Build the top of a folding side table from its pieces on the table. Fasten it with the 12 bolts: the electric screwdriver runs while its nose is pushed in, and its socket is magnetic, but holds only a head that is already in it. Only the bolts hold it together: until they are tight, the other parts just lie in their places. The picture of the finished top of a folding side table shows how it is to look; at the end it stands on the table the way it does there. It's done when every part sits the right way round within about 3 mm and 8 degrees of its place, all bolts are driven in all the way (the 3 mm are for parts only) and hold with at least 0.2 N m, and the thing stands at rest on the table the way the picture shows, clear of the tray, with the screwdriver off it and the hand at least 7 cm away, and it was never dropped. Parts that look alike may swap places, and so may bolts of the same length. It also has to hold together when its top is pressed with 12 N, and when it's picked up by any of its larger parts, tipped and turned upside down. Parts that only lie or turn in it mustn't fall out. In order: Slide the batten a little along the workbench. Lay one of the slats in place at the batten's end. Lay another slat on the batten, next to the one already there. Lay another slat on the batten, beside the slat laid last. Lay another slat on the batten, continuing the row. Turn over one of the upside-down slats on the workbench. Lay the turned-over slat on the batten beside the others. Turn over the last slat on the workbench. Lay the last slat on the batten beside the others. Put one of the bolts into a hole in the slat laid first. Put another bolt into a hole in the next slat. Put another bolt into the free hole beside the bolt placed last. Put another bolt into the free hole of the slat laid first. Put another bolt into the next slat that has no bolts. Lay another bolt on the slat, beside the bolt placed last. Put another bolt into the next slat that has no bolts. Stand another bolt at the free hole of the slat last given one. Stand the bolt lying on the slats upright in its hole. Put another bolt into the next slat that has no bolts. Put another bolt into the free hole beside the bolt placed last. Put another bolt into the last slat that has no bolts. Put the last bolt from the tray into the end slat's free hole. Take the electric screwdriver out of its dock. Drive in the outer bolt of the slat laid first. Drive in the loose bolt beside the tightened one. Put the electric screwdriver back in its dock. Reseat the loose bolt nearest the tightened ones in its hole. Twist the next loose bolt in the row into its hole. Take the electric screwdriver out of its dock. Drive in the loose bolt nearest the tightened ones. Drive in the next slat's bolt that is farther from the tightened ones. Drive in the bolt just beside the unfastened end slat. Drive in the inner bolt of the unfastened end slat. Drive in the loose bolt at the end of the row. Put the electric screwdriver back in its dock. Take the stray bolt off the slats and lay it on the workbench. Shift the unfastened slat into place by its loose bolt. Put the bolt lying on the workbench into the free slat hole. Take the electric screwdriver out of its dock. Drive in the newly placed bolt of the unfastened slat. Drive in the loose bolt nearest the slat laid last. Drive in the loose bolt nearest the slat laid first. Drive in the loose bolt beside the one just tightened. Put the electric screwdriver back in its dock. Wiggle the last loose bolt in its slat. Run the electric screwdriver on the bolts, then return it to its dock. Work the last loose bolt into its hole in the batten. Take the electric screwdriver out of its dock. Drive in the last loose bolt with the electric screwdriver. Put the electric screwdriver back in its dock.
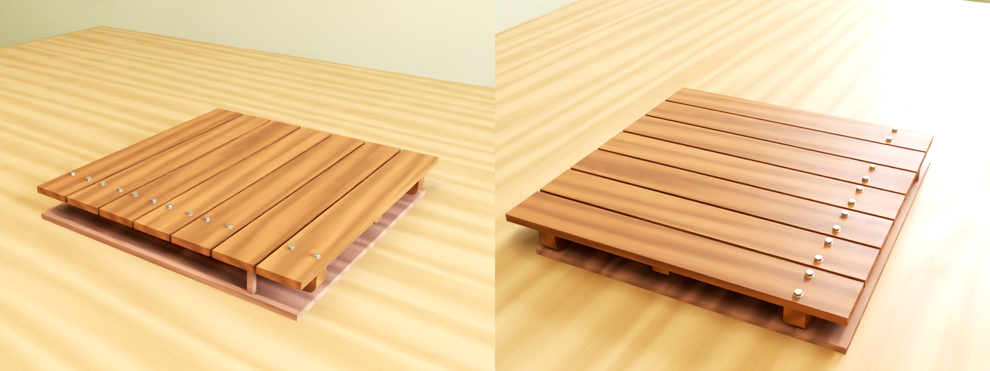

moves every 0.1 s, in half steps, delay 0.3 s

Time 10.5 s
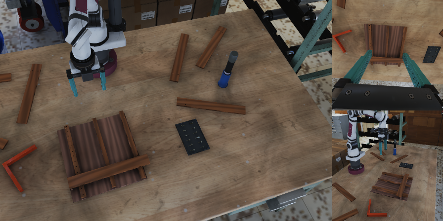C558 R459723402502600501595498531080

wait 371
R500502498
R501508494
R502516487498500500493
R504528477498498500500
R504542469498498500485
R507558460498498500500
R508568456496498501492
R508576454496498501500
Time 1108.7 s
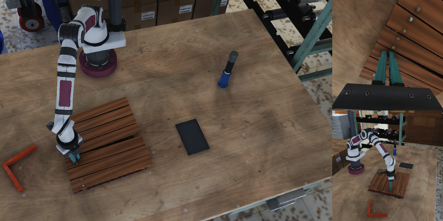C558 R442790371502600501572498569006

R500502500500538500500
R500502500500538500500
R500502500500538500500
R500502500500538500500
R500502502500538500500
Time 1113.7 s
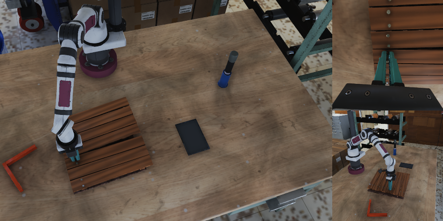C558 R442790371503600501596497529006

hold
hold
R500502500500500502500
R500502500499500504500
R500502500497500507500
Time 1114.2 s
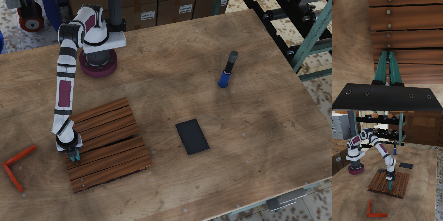C558 R442790371503600501596497529006

R500502500497500509500
R500500500497500509500
R500500500497500507500
R500500500497500509500
R500500500497500509500
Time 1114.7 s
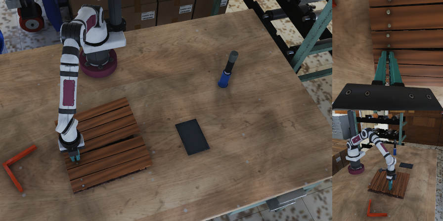C558 R442790371496600499596504529006

R502500500499500506500
hold
hold
hold
hold
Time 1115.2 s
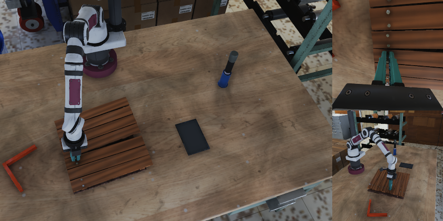C558 R442790370490599497595510529006

hold
hold
hold
hold
hold
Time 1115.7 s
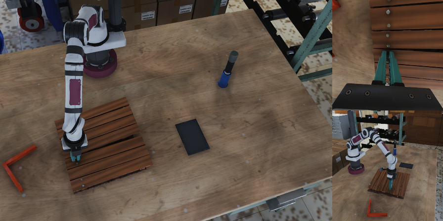C558 R442790370490599497595510529006

hold
hold
R500500500498500502500
R500498500497500507500
R500498500497500509500
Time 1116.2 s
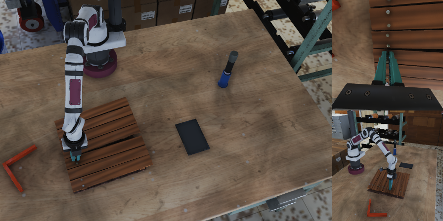C558 R442790370490599497595510529006

R500500500497500509500
R498500500497500509500
R498498498497500509500
R500498498497500509500
R502500500499500508500
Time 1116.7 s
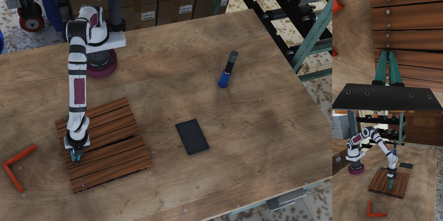C558 R442789370483598495594518529006

R500500500499500506500
hold
hold
hold
hold
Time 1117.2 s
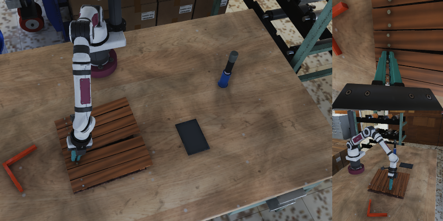C558 R441789370477597493593524528006

hold
hold
hold
hold
hold
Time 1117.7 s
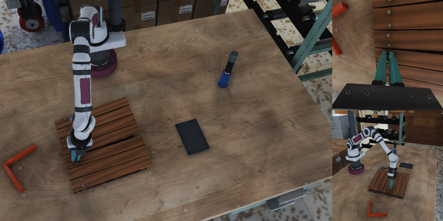C558 R441789370477597493593524528006

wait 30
R500498500
hold
R500498502501500496500
R500496500503500491500
R500496500504500487500
R500498500507500481500
R502498500506498479500
R502500500506500479500
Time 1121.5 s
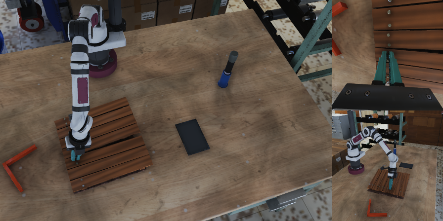C558 R442788370483598495594518529006

R500500500505500481500
R500500500503500485500
R498500500503500491500
hold
hold
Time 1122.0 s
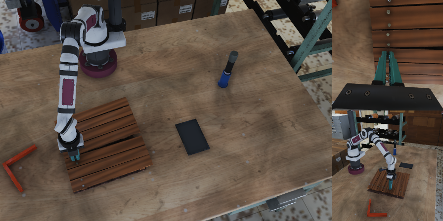C558 R442788370501600500596499530006

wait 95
R500500502
R499502504
R497502505
R498502502
hold
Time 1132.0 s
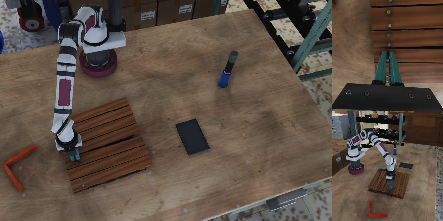C558 R442788371502600501595498530006

R500502500
hold
hold
hold
hold
hold
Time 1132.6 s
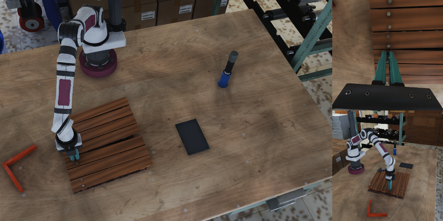C558 R441789371502600501596498530006

hold
hold
hold
hold
hold
hold
hold
hold
R500500502
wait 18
R500502500
R500504500
R500504500
R500504500
R500504500
hold
